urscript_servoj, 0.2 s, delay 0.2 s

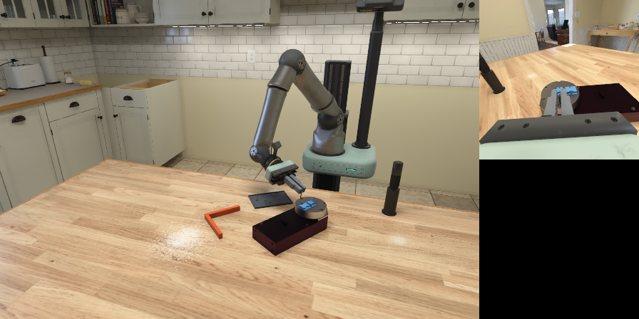R joints 32 41 5 114 87 70 26, 573 -41 112, 54 79 -28, 83 -56 0, 6. Torso joints 431. Base. Camera 1518 95 608, -87 -32 -38, -34 94 -2
servoj([0.5544, 0.7161, 0.0853, 1.9854, 1.5156, 1.2181, 0.4585])
rq_move(241)
set_torso([0.431])
set_base([0.000, 0.000, 0.0000])

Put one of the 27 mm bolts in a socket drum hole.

servoj([0.5531, 0.7242, 0.0867, 1.9848, 1.5193, 1.2155, 0.4507])
rq_move(255)
